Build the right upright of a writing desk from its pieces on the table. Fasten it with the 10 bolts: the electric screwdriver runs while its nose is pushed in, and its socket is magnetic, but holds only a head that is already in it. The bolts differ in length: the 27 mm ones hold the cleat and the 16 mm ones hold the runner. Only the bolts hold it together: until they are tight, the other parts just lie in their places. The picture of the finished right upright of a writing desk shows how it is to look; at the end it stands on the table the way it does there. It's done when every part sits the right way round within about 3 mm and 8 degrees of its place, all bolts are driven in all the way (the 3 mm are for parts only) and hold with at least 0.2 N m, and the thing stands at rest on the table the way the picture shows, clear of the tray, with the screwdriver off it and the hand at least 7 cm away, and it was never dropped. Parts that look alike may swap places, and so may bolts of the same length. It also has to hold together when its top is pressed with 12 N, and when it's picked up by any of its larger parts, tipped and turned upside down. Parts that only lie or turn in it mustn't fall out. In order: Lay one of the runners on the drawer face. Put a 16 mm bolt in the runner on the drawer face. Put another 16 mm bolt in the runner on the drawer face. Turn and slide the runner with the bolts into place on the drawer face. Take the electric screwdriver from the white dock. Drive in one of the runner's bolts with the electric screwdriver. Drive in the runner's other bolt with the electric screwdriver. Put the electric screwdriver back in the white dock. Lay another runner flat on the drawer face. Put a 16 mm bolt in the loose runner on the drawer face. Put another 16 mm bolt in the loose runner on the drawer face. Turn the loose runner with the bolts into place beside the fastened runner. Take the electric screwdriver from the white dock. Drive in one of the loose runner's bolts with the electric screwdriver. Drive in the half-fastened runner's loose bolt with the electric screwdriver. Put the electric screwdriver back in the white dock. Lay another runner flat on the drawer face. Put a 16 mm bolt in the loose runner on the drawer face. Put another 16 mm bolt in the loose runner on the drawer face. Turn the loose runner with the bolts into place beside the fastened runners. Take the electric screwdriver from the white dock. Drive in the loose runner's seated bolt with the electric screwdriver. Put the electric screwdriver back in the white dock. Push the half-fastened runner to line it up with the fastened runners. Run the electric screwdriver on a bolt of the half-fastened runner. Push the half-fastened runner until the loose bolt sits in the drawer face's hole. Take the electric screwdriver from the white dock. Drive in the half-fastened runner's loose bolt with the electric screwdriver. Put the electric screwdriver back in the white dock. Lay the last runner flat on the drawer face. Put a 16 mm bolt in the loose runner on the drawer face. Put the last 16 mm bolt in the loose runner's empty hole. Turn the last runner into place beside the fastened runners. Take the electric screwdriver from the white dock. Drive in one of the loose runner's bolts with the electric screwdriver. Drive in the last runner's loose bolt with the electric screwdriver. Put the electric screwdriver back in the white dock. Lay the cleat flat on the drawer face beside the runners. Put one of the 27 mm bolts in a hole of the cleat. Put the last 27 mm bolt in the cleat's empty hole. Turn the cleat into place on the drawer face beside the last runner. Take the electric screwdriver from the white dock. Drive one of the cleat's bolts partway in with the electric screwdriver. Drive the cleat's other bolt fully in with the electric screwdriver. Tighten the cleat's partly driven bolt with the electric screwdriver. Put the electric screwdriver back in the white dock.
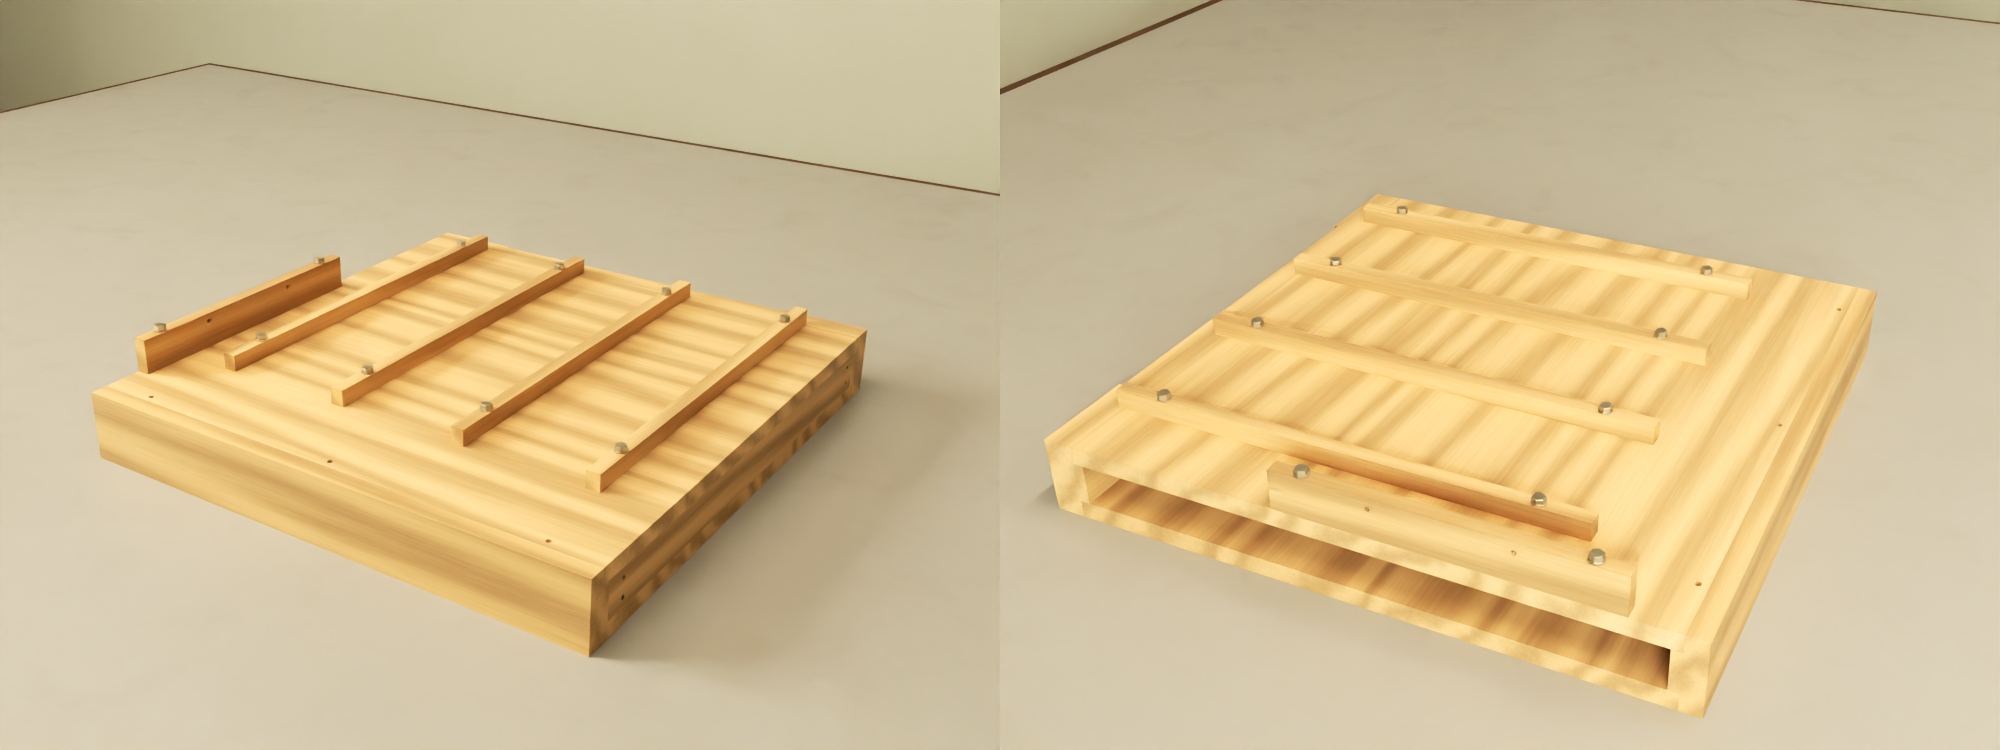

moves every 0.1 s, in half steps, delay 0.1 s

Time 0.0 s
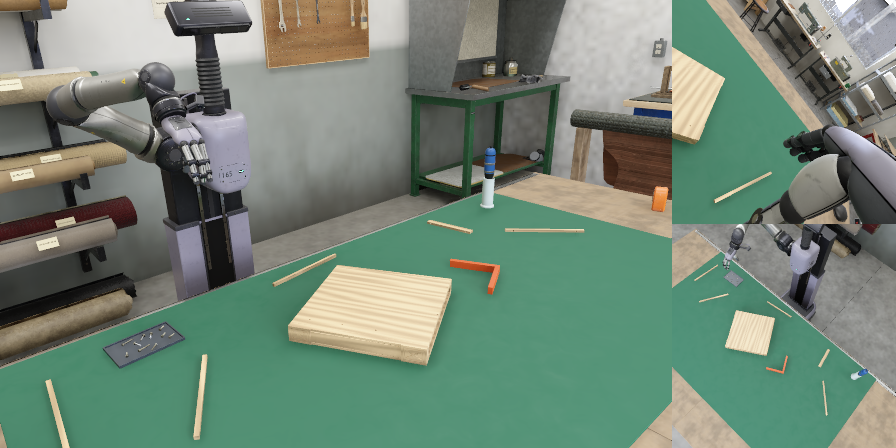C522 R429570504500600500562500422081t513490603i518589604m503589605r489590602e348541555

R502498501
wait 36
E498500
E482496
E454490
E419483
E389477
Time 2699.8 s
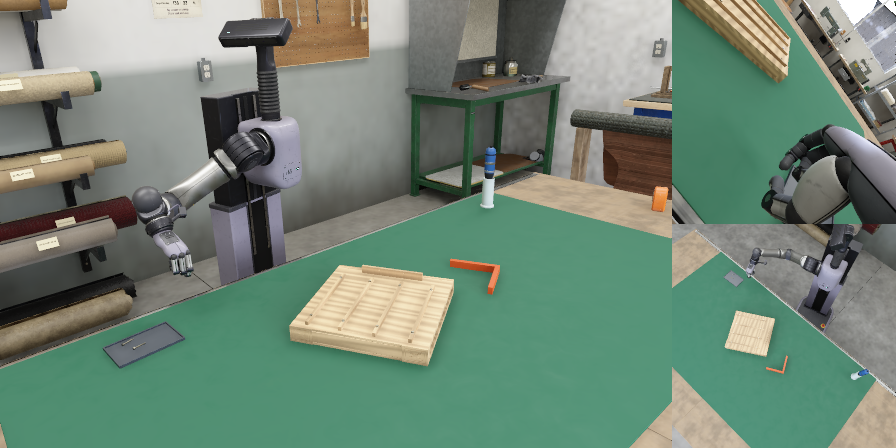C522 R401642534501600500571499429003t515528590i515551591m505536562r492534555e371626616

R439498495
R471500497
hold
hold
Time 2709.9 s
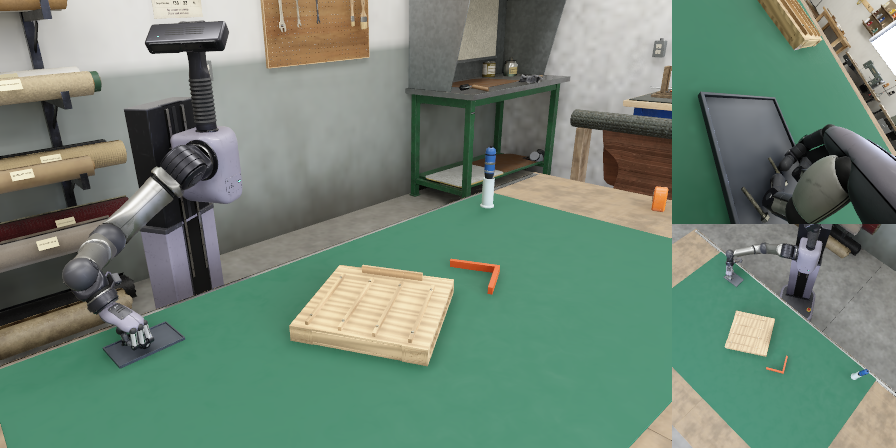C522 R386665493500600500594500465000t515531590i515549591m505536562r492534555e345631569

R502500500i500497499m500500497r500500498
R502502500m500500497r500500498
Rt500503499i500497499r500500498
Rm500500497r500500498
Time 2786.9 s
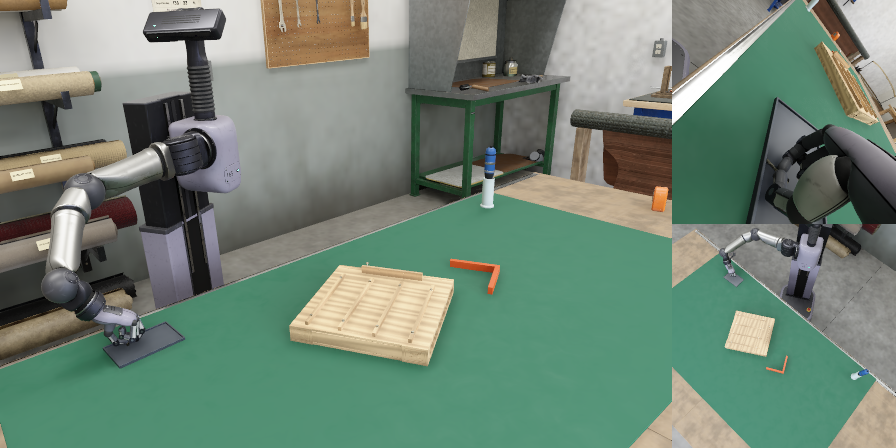C522 R379665497500600500594500533000t515534589i516546590m505537552r492536547e347592553

Rt501504498
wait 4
Rt500503499
Rt500502499i500497499
Rt500501500i500498499
R500496502m500500501
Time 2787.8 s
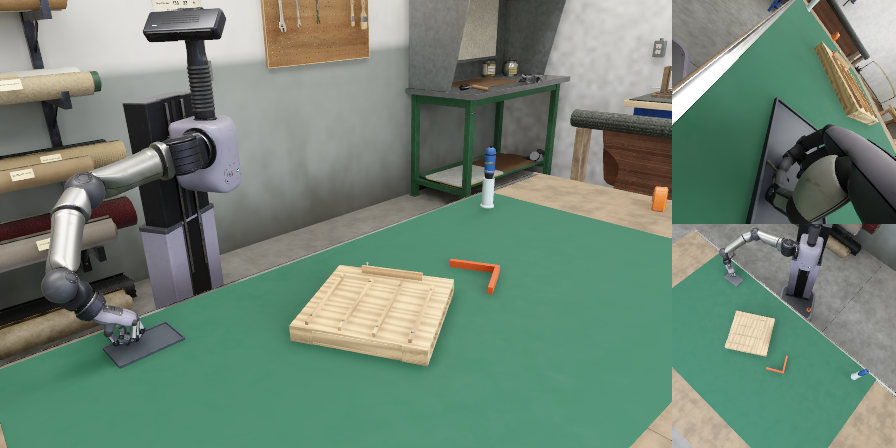C522 R379665497500600500594500533000t515534589i516546590m505537552r492536547e347591553

R500492502i500499499m500500502r500500501
R500486502t501500500m500500503r500500502
R500478502r500499502
R500474502t500501500i500499500m500500502r500499502
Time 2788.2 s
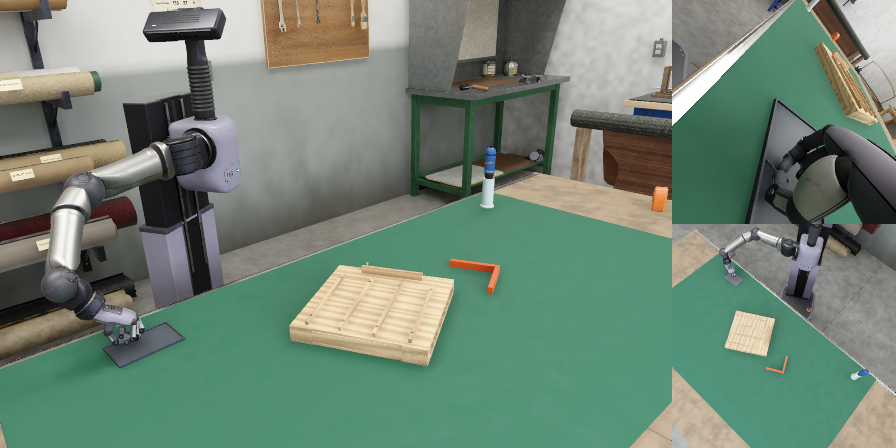C522 R379664497500600500594500533000t515534590i516546590m505537554r492536548e346591553

R502472502m500500502
R502476502r500500501
Rr500500501
hold
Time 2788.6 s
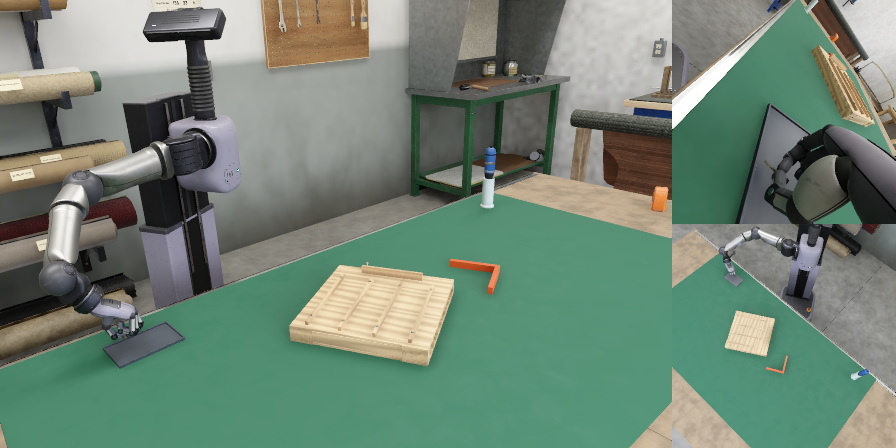C522 R379660497500600499594500533000t515534590i516546591m505537557r492535550e345590554

Rm500500501r500500501
hold
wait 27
Re500508500
R502496502e497516503
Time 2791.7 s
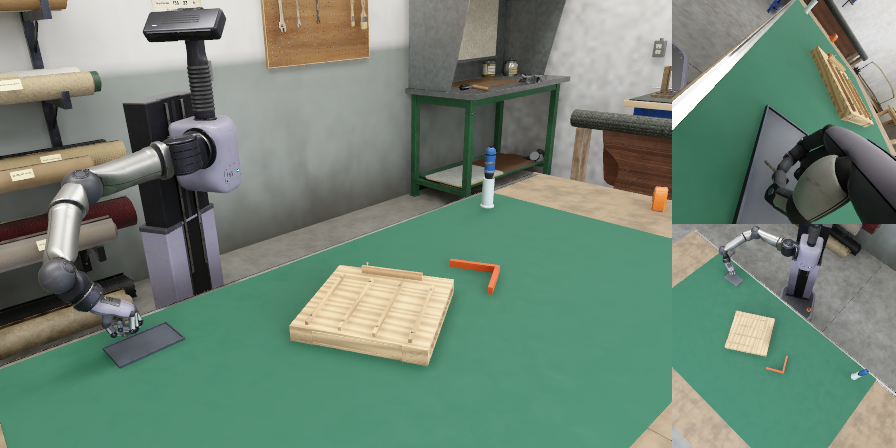C522 R379659497500600500594500533000t515534590i516546591m505537558r492535551e345590554

Re495524505
Re493530506
Re491532506
R502500502e493534506
